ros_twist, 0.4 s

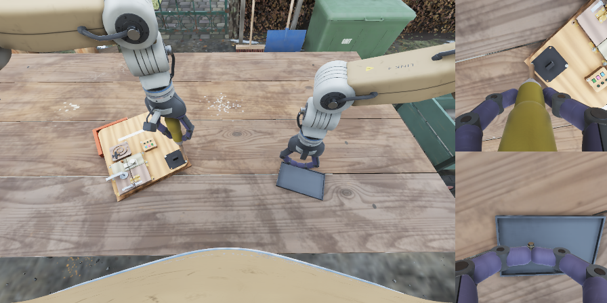R 388 -223 45, -2 -7 -100, -35 -93 7, 0, tips 0 -7 129, 0 6 130. L 420 141 164, 0 -1 -100, 18 98 -1, 22, tips 0 19 146, 0 -20 146. Base. Head 0 57. Camera 94 -1 591, 54 0 -84, 0 -100 0

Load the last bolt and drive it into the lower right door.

right_twist: {linear: {x: -0.002, y: 0.018, z: 0.030}, angular: {x: 0.02, y: -0.07, z: -1.40}}
right_gripper: {position: 0.001}
right_thumb: {thumb_x: 0.000, thumb_y: 0.000, thumb_z: 0.000}
right_index: {index_x: 0.000, index_y: 0.000, index_z: 0.000}
left_twist: {linear: {x: -0.011, y: -0.002, z: 0.070}, angular: {x: -0.01, y: -0.01, z: 0.00}}
left_gripper: {position: 0.007}
left_thumb: {thumb_x: 0.000, thumb_y: 0.000, thumb_z: 0.000}
left_index: {index_x: 0.000, index_y: 0.000, index_z: 0.000}
cmd_vel: {linear: {x: 0.000, y: 0.000}, angular: {z: 0.000}}
head: {pan: 0.00, tilt: 0.00}
